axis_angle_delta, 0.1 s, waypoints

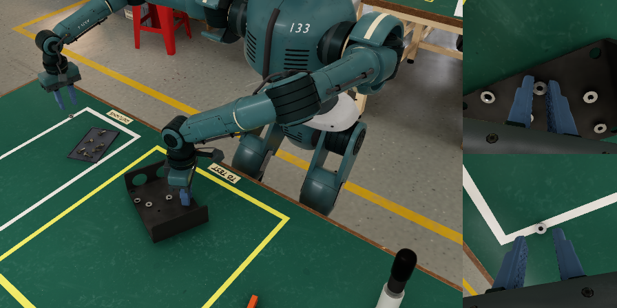R 354 -615 58, -1 0 -100, 98 -17 -1, 30. L 414 -55 33, 0 1 -100, 87 50 0, 16. Base. Camera 964 535 867, -59 -47 -65, -62 79 -1

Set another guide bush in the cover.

right rotation: -0.74 -0.63 -0.23 0.2
left position: 0.1 0.1 -0.6; rotation: -0.79 -0.01 -0.61 0.8; gripper: 0.0
base: 0.0 0.0 0.0
